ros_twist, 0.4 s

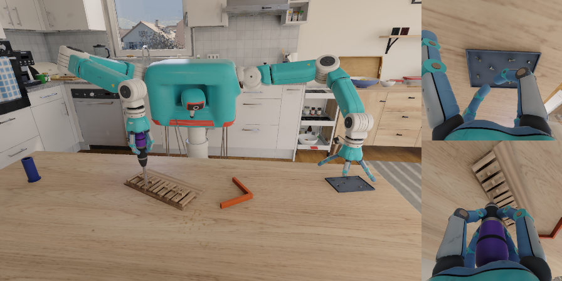R 432 -118 181, 1 0 -100, 17 98 0, 29, tips 0 -21 123, 21 0 122, 0 21 122, -21 0 122. L 311 652 48, 0 0 -100, -87 50 0, 13, tips 0 13 111, 96 0 108, 0 -13 111, -92 0 112. Base. Camera 1140 234 535, -91 -12 -40, -13 99 -2

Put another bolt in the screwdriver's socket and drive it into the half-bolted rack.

right_twist: {linear: {x: -0.003, y: 0.002, z: 0.000}, angular: {x: 0.00, y: 0.00, z: 0.00}}
right_gripper: {position: 0.014}
right_thumb: {thumb_x: 0.000, thumb_y: 0.000, thumb_z: 0.000}
right_index: {index_x: 0.000, index_y: 0.000, index_z: 0.000}
right_middle: {middle_x: 0.000, middle_y: 0.000, middle_z: 0.000}
right_ring: {ring_x: 0.000, ring_y: 0.000, ring_z: 0.000}
left_twist: {linear: {x: 0.000, y: 0.000, z: 0.000}, angular: {x: 0.00, y: 0.00, z: 0.00}}
left_gripper: {position: 0.013}
left_thumb: {thumb_x: 0.000, thumb_y: 0.000, thumb_z: 0.000}
left_index: {index_x: 0.000, index_y: 0.000, index_z: 0.000}
left_middle: {middle_x: 0.000, middle_y: 0.000, middle_z: 0.000}
left_ring: {ring_x: 0.000, ring_y: 0.000, ring_z: 0.000}
cmd_vel: {linear: {x: 0.000, y: 0.000}, angular: {z: 0.000}}
